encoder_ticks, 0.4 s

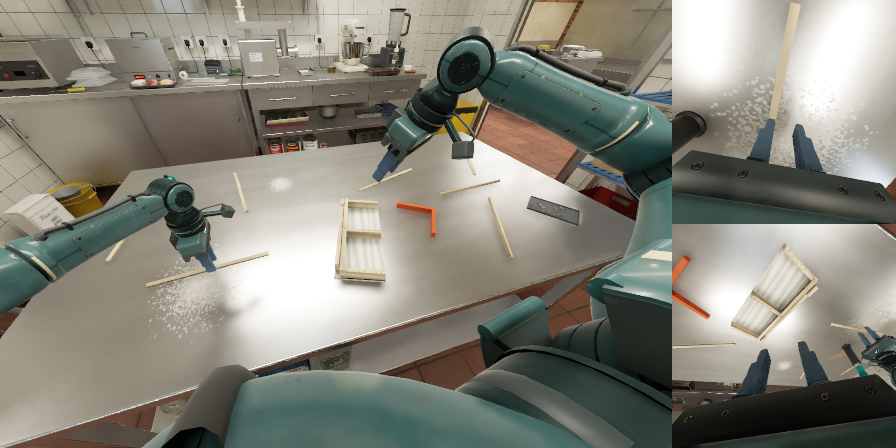R joints 102 74 -80 117 95 -84 19, 446 -296 282, 38 18 -91, -42 91 0, 40. L joints 79 18 -89 62 82 -83 -50, 571 116 45, -1 0 -100, -100 7 1, 26. Torso joints 335. Base. Head -24 42. Camera 106 -34 509, 68 -30 -67, -40 -91 0
3207,2887,1142,3375,3126,1089,2268,40,2944,2258,1041,2754,2980,1098,1480,26,335,0,0,2048,1777,2527

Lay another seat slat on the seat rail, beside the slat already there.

3207,2888,1142,3375,3127,1090,2267,40,2919,2205,1038,2656,2965,1130,1440,26,335,0,0,2048,1777,2527
